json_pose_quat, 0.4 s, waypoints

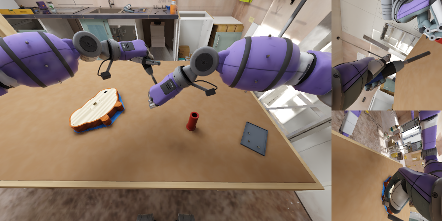R 488 32 935, 48 30 -83, -60 80 -6, 0, tips 18 40 106, 19 51 108, 7 44 70, -10 41 62. L 654 77 1011, 60 -29 -74, -12 89 -45, 0, tips 64 -97 79, 21 -40 84, 5 -35 74, -11 -33 66. Base. Head 0 50. Camera 180 0 1253, 64 0 -77, 0 -100 0
{"right": {"position": [0.488, 0.032, 0.935], "rotation": [0.286, -0.310, 0.904, 0.066], "gripper": 0.000, "thumb": [0.018, 0.040, 0.106], "index": [0.019, 0.051, 0.108], "middle": [0.007, 0.044, 0.070], "ring": [-0.010, 0.041, 0.062]}, "left": {"position": [0.654, 0.077, 1.011], "rotation": [0.297, -0.129, 0.925, -0.200], "gripper": 0.000, "thumb": [0.064, -0.097, 0.079], "index": [0.021, -0.040, 0.084], "middle": [0.005, -0.035, 0.074], "ring": [-0.011, -0.033, 0.066]}, "base": [0.000, 0.000, 0.000], "head": [0.000, 0.871]}

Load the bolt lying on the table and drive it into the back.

{"right": {"rotation": [0.285, -0.310, 0.905, 0.066], "thumb": [0.019, 0.043, 0.105], "index": [0.020, 0.047, 0.105], "middle": [0.007, 0.044, 0.069], "ring": [-0.010, 0.040, 0.062]}, "left": {"position": [0.648, 0.073, 1.006], "rotation": [0.296, -0.130, 0.925, -0.200], "thumb": [0.064, -0.096, 0.079], "index": [0.022, -0.040, 0.079], "middle": [0.005, -0.036, 0.069], "ring": [-0.011, -0.034, 0.063]}}
